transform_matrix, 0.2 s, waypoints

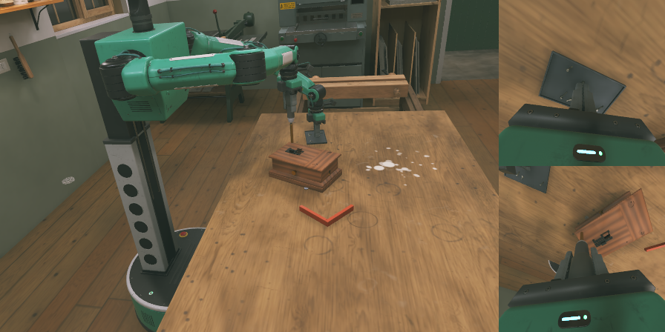R 542 144 259, 0 0 -100, 64 -77 0, 35. L 628 414 15, 0 0 -100, 41 -91 0, 2. Base. Camera 738 -1306 801, -23 85 -48, 97 21 -10
right matrix: 0.765 0.643 -0.002 0.542 0.643 -0.765 -0.001 0.144 -0.002 -0.001 -1.000 0.259; gripper: 0.035
left matrix: 0.913 0.408 0.000 0.628 0.408 -0.913 0.003 0.414 0.001 -0.003 -1.000 0.015; gripper: 0.002
base: 0.000 0.000 0.000

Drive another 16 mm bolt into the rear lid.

right matrix: 0.765 0.643 -0.004 0.543 0.644 -0.765 0.002 0.144 -0.001 -0.004 -1.000 0.254; gripper: 0.025
left matrix: 0.913 0.408 0.001 0.629 0.408 -0.913 0.004 0.414 0.002 -0.003 -1.000 0.015; gripper: 0.000
